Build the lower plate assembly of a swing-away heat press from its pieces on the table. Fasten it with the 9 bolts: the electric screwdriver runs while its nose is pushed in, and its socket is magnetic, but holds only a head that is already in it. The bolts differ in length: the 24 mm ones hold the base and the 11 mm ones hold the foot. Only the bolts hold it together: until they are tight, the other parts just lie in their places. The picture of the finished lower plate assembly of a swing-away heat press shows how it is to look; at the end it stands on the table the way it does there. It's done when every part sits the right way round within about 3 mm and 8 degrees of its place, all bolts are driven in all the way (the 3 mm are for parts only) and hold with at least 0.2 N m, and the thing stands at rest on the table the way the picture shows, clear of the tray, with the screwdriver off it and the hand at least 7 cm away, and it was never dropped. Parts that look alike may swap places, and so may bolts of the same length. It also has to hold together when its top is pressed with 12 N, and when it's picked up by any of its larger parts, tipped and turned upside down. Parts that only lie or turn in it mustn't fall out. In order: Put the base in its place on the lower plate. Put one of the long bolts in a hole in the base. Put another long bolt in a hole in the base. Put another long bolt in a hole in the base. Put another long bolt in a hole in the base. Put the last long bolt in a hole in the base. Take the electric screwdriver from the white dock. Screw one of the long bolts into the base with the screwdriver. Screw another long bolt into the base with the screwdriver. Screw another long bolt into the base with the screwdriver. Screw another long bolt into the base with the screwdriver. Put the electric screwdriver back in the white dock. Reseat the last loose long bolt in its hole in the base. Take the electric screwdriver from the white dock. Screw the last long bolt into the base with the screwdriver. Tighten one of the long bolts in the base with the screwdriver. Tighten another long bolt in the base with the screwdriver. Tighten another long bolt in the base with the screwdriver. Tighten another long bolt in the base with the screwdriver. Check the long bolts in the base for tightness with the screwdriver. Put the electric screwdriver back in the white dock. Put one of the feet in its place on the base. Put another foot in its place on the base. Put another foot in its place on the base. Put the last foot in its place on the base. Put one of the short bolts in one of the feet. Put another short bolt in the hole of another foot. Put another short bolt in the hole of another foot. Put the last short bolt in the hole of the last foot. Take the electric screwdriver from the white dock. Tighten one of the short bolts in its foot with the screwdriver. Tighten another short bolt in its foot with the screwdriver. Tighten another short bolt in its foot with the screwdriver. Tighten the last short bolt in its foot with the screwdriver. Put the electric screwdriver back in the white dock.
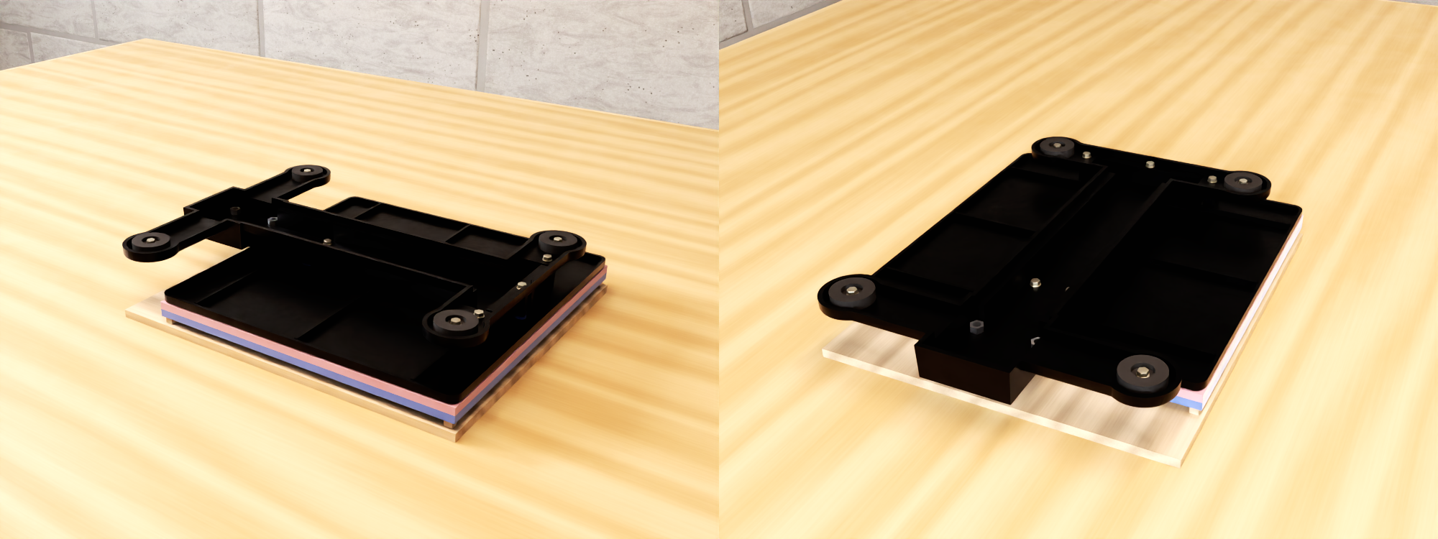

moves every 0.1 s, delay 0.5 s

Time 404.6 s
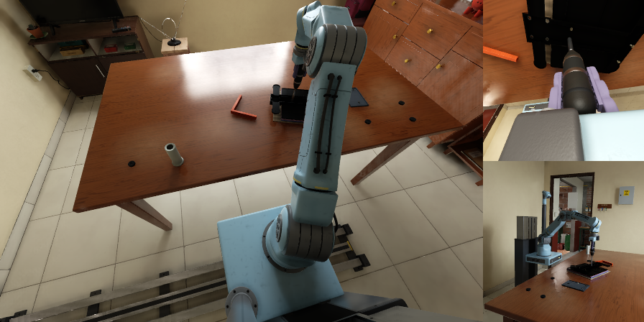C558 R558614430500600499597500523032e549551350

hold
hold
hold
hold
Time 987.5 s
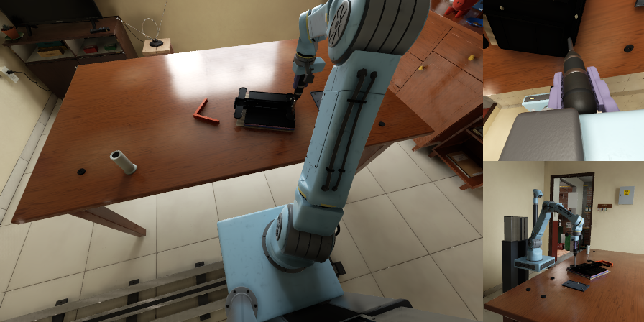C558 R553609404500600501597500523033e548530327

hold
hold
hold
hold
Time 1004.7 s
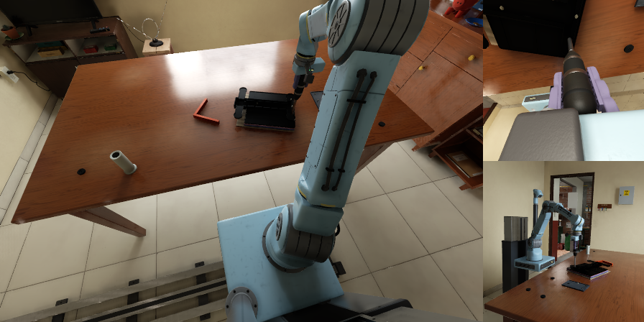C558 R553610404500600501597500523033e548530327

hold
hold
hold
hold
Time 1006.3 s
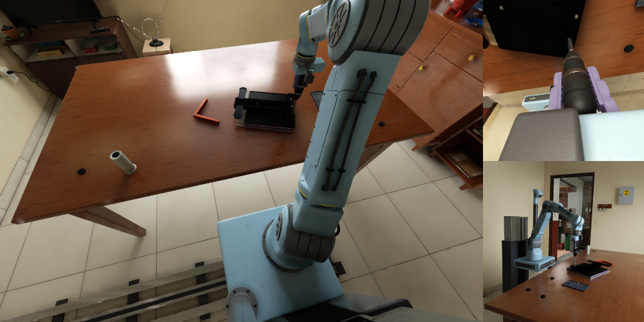C558 R553610404500600501597500523033e548530327

hold
hold
hold
hold
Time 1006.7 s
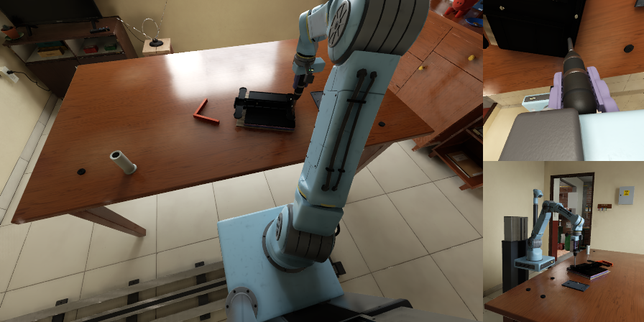C558 R553610404500600501597500523033e548530327

hold
R500501500
R500503500
R500504500
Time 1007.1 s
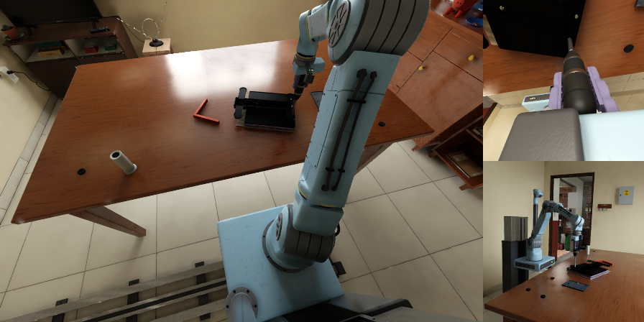C558 R553610404500600501597500523033e548530327

R500505500
hold
R501501500
R501499500
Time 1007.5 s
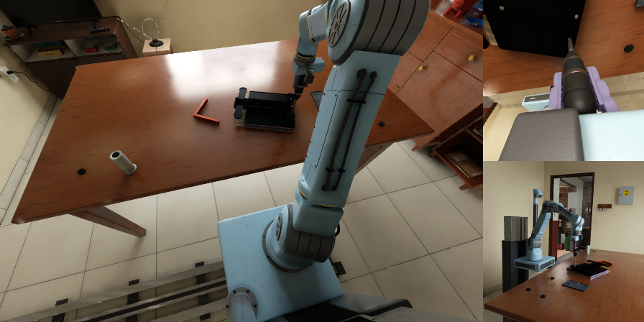C557 R553610404500600501597500523033e547530327

R500499500
R500500500
hold
hold
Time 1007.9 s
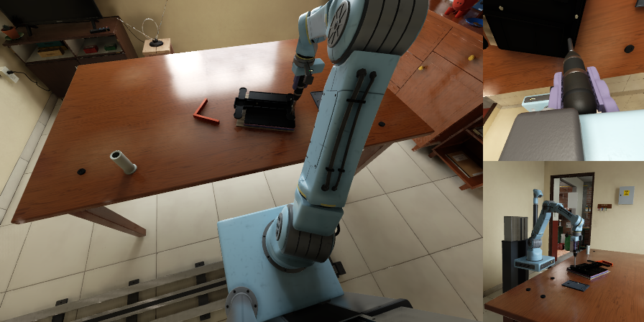C558 R553610404500600501597500523033e547530327

hold
hold
hold
hold
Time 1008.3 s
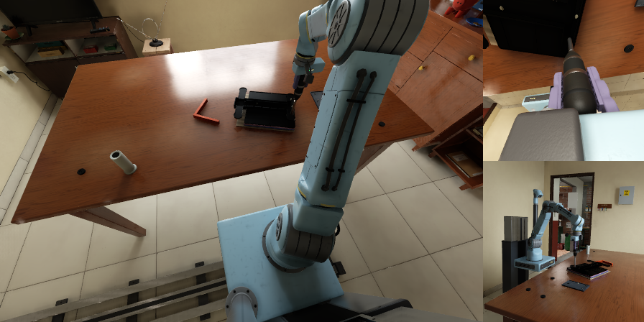C558 R553610404500600501597500523033e547530327

hold
hold
hold
hold
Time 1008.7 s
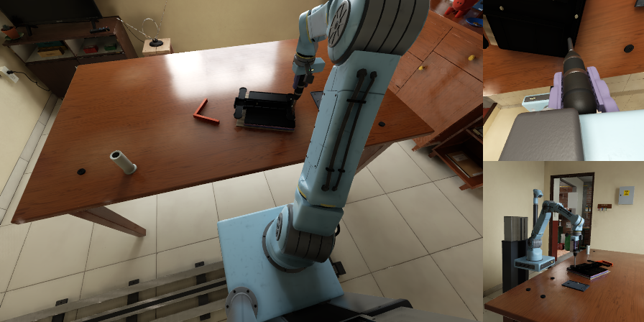C558 R553610404500600501597500523033e547530327

hold
hold
hold
hold
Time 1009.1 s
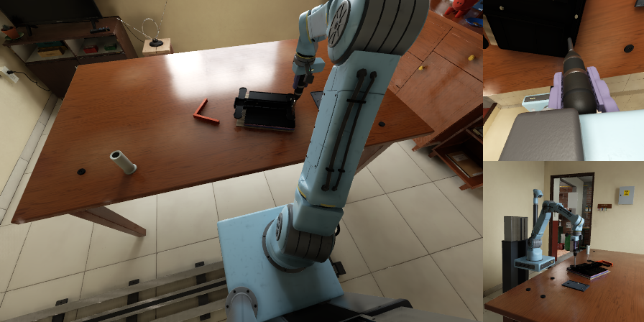C558 R553610404500600501597500523033e547530327

hold
hold
hold
hold
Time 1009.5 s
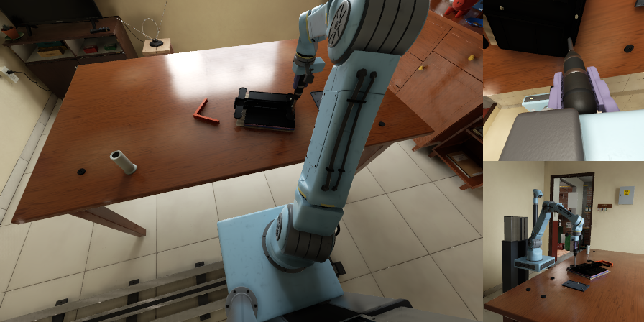C558 R553610404500600501597500523033e547530327

hold
hold
hold
hold
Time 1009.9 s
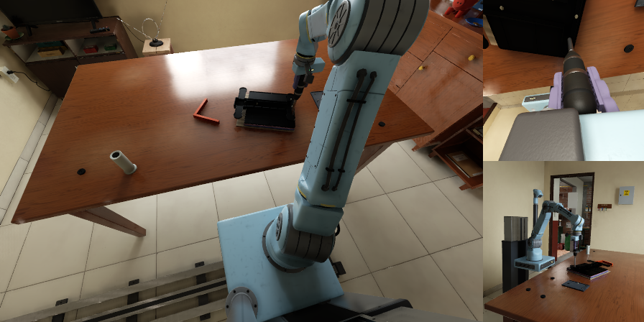C558 R553610404500600501597500523033e547530327

hold
hold
hold
hold
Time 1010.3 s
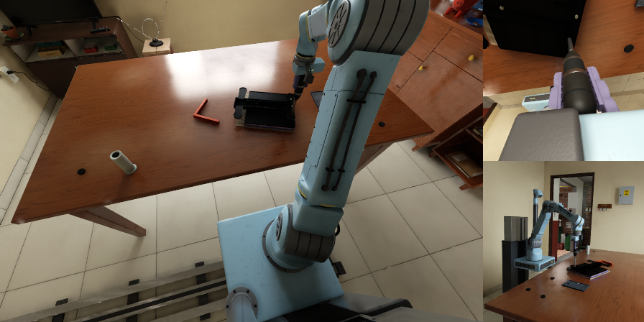C558 R553610404500600501597500523033e547530327

hold
hold
hold
hold
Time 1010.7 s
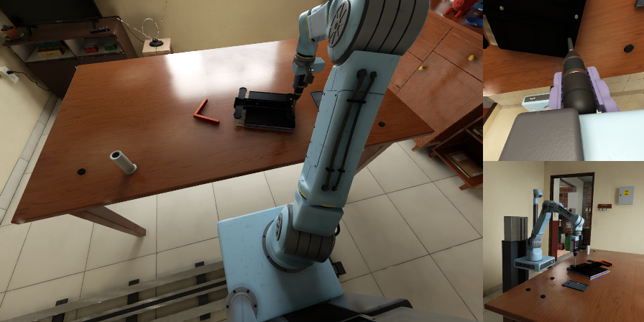C558 R553610404500600501597500523033e547530327

hold
hold
hold
hold
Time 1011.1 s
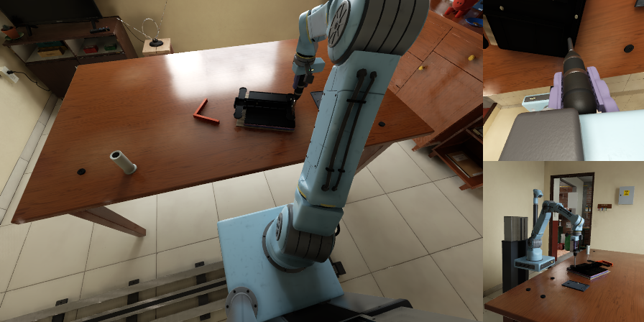C558 R553610404500600501597500523033e547530327

hold
R501502500
R501503500
R500504500
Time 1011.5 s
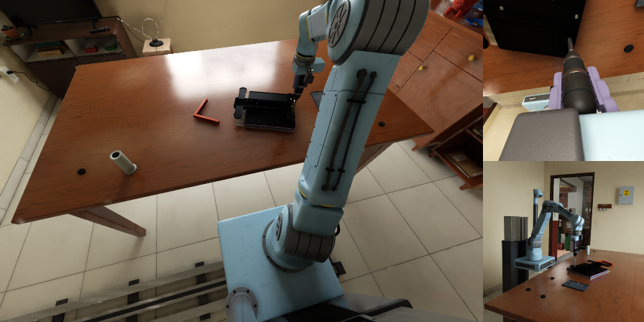C558 R553610404500600501597500523033e547530327

R500505500
R500503500
R501500500
R501499500
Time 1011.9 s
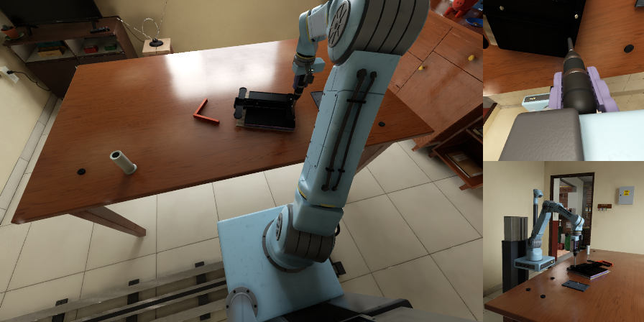C558 R553610404499600501597500523033e548530327

hold
R500500500
hold
hold
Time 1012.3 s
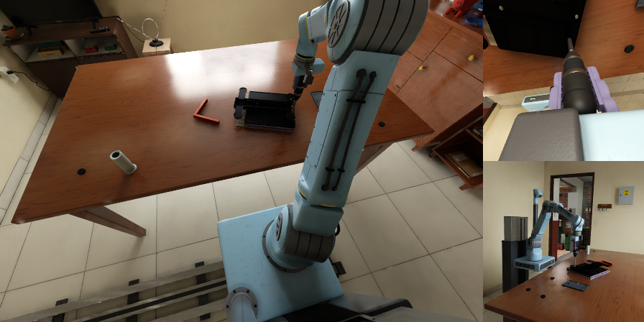C558 R553610404500600501597500523033e547530327

hold
hold
hold
hold
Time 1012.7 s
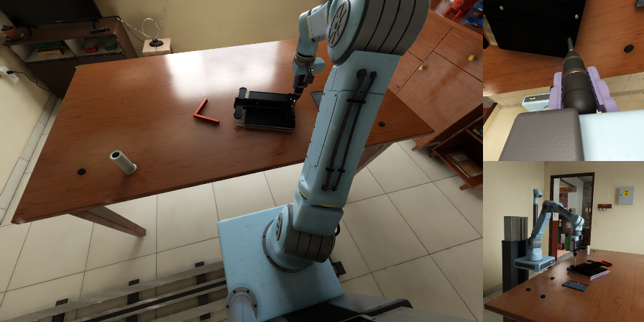C558 R553610404500600501597500523033e547530327

hold
hold
hold
hold
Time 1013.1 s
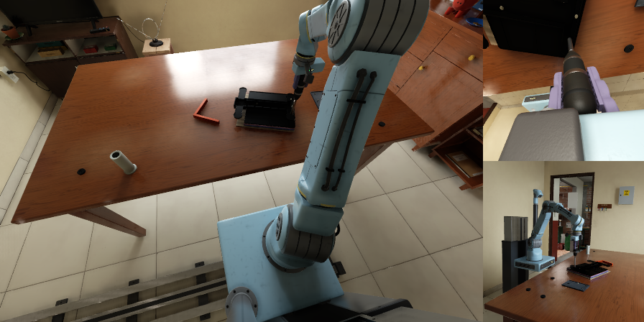C558 R553610404500600501597500523033e547530327

hold
hold
hold
hold
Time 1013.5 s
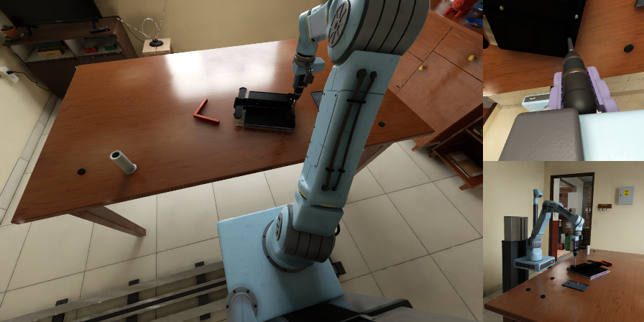C558 R553610404500600501597500523033e547530327

hold
hold
hold
hold
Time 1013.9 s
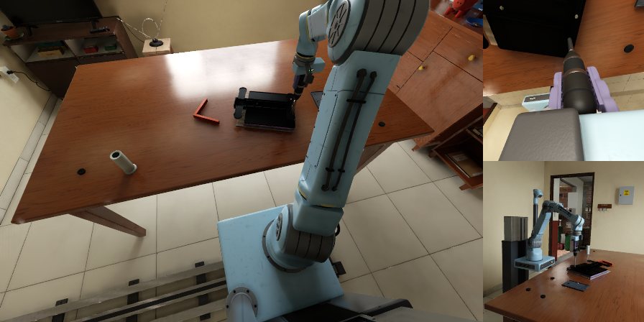C558 R553610404500600501597500523033e547530327

hold
hold
hold
hold
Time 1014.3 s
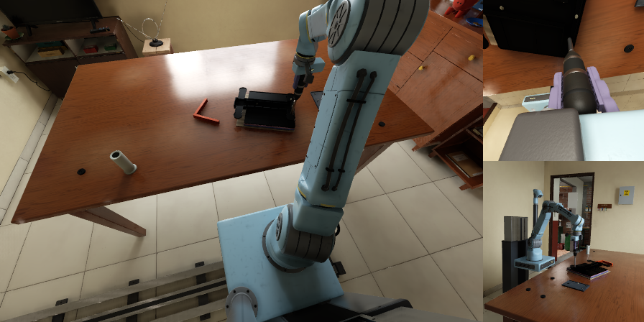C558 R553610404500600501597500523033e547530327

hold
hold
hold
hold
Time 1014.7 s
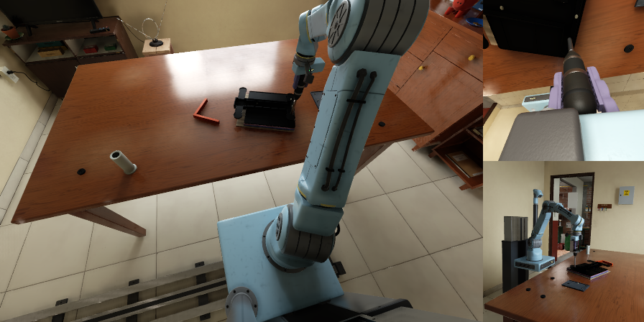C558 R553610404500600501597500523033e547530327

hold
hold
hold
hold
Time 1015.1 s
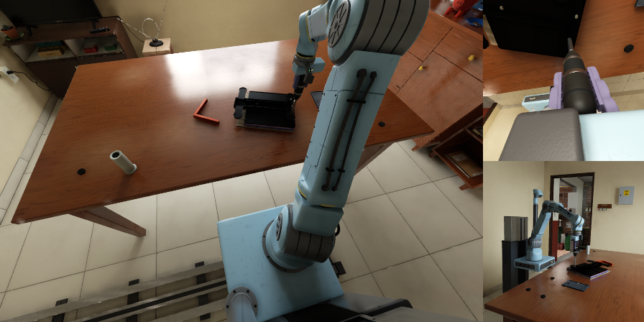C558 R553610404500600501597500523033e547530327

hold
hold
hold
hold
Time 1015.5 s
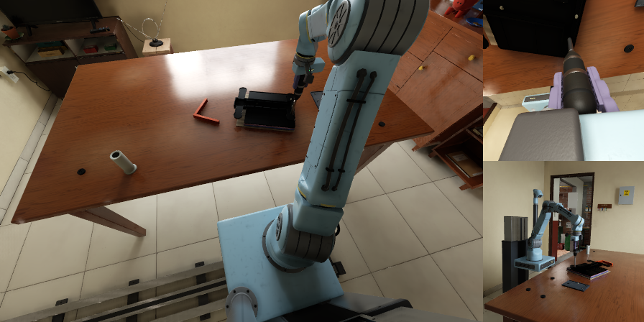C558 R553610404500600501597500523033e547530327

hold
hold
hold
hold
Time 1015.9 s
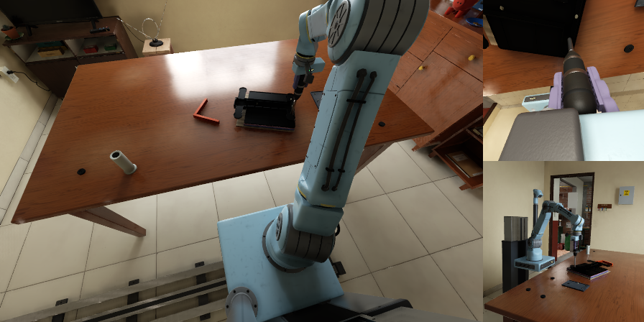C558 R553610404500600501597500523033e547530327

hold
hold
hold
hold
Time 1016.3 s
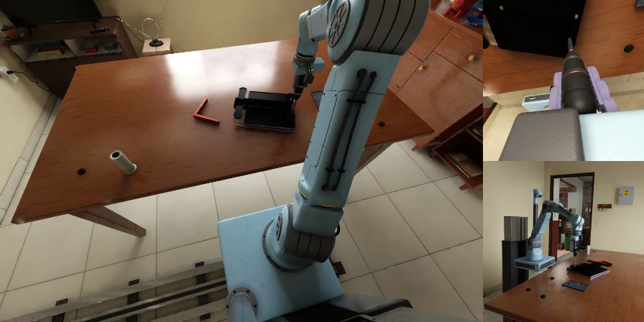C558 R553610404500600501597500523033e547530327

hold
hold
hold
hold
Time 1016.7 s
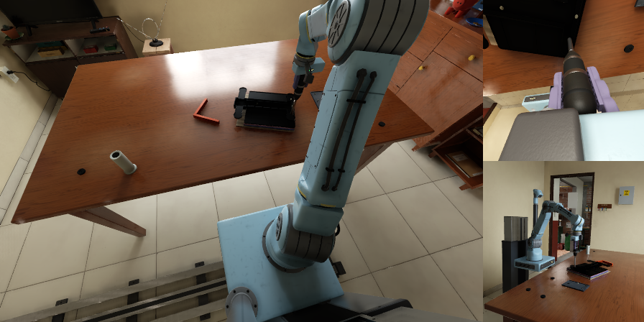C558 R553610404500600501597500523033e547530327

hold
hold
hold
hold
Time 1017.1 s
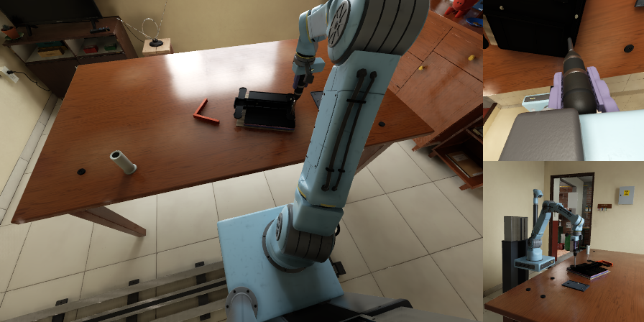C558 R553610404500600501597500523033e547530327

hold
hold
hold
hold
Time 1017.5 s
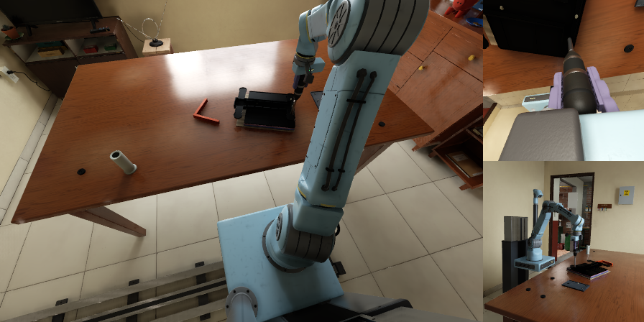C558 R553610404500600501597500523033e547530327

hold
hold
hold
hold
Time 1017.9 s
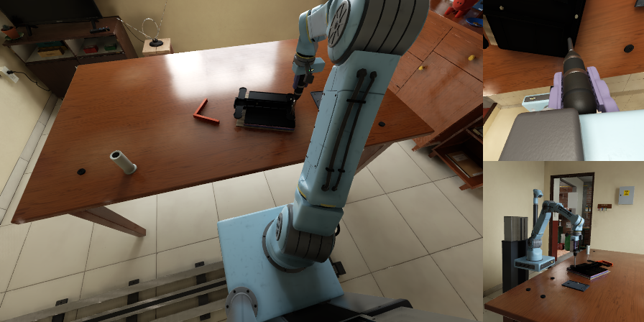C558 R553610404500600501597500523033e547530327

hold
hold
hold
hold
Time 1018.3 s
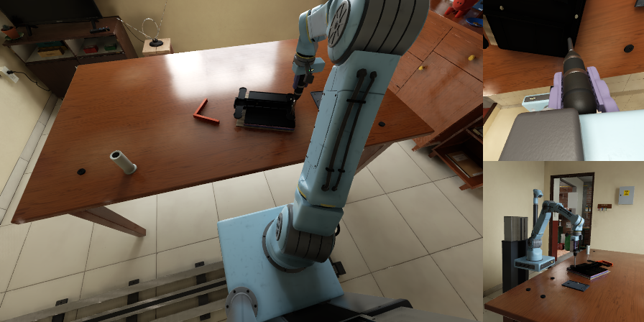C558 R553610404500600501597500523033e547530327

hold
hold
hold
hold
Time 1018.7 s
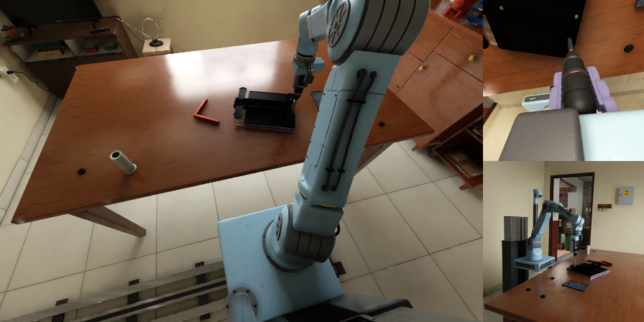C558 R553610404500600501597500523033e547530327

hold
hold
hold
hold
